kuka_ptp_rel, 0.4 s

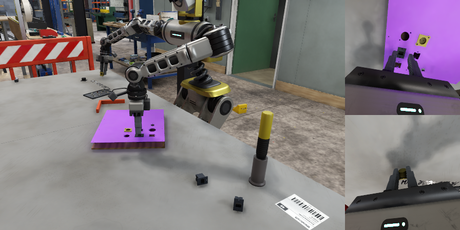R joints 26 95 -67 51 -41 61 94, 255 -708 38, 23 12 -96, -46 89 0, 20. L joints 100 50 -119 95 -85 68 11, 464 273 60, 0 -1 -100, -51 -86 1, 30. Torso joints 356. Base. Camera 838 1074 485, -50 -77 -39, -84 55 0

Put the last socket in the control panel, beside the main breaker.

R: PTP_REL {A1 -0.41, A2 6.35, A3 4.19, A4 14.84, A5 -3.61, A6 3.37, A7 6.44}
R: GRIP(10.7)
L: PTP_REL {A1 3.26, A2 -4.80, A3 3.42, A4 0.89, A5 10.08, A6 4.53, A7 -5.96}
L: GRIP(48.4)
SET_torso({t1 -1.0})
